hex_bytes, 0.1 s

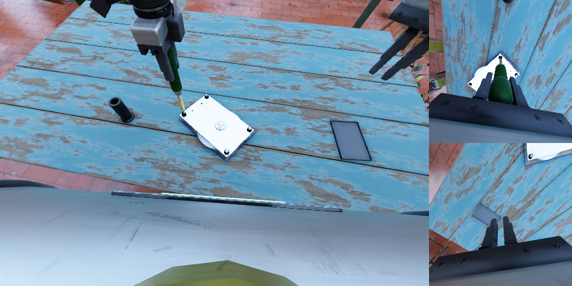R 322 209 257, 0 100 0, -72 0 70, 13. L -103 266 327, 1 100 0, 17 -1 99, 34. Base. Head 4 64. Camera 1242, 0 90 44, 100 0 0

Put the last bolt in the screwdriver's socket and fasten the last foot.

800800800800800800E247FF8017F3800800800FFF800800800800800
